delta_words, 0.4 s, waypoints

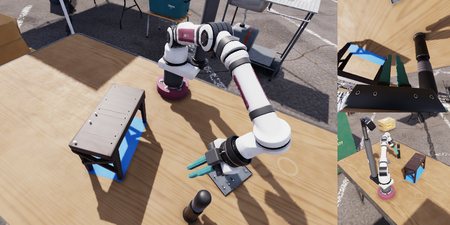R 101 479 192, -49 87 5, 15 14 -98, 12. Camera 619, 5 76 65, 100 -7 0

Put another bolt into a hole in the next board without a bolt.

R right 80 down 51 near 2 tipnear 11 cw 28 tipright 10
